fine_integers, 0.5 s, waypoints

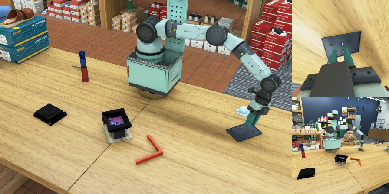R 104 581 56, 16 -17 -97, 82 -52 23, 24. Camera 1320 670 973, -72 -40 -57, -48 88 0
10357,58140,5602,25500,13980,915,2445

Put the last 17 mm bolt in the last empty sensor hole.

10130,58430,5642,19473,19204,2308,2445
